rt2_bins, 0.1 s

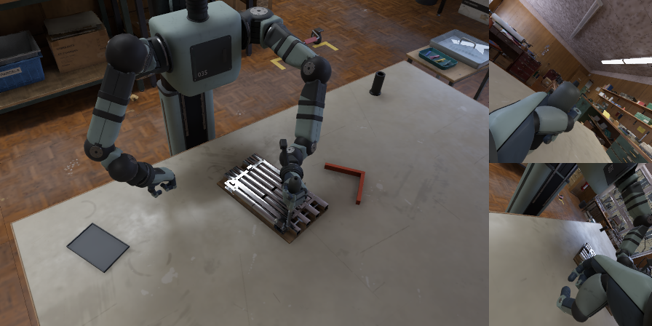R 375 -307 88, 7 2 -100, -26 97 0, 5, tips 15 27 90, 15 52 92, 5 36 62, -8 34 55. L 637 -90 176, 27 -96 10, -96 -27 -7, 0, tips 30 -55 85, 16 -28 62, 4 -27 61, -7 -24 56. Base. Camera 1101 -506 939, -59 38 -71, 54 84 1

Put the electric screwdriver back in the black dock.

0 128 128 128 128 128 128 240 128 128 128 128 128 128 128 128 128 128 128 128 129 128 129 128 128 128 255 128 128 128 128 129 127 128 128 128 128 128 128 128 128 128
